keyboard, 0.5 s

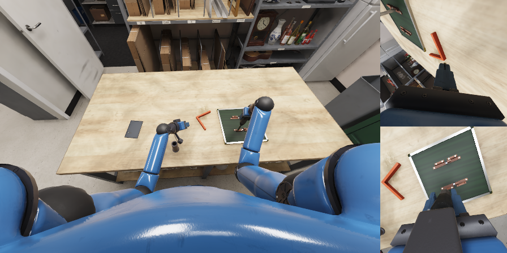R 345 651 459, 4 94 34, 99 0 -11, 37. L -21 722 453, 53 64 56, -81 57 12, 2. Base. Camera 829, 0 86 52, 100 0 0

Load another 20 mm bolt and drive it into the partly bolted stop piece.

R> f1 x10 L> d99 f19 s13 k22 q14 l24 x2
